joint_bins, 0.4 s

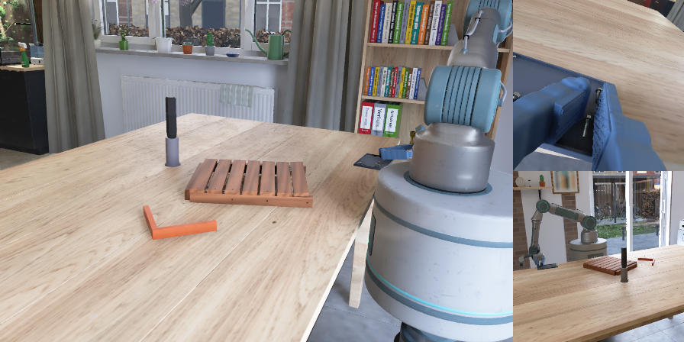R joints 96 62 107 83 77 11, 219 -499 21, 97 -4 -25, -4 -100 0, 9. Torso joints 117. Base. Camera 67 942 405, 37 -87 -32, -92 -40 3

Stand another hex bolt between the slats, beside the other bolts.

128 129 127 128 128 128 20 128 128 128 128
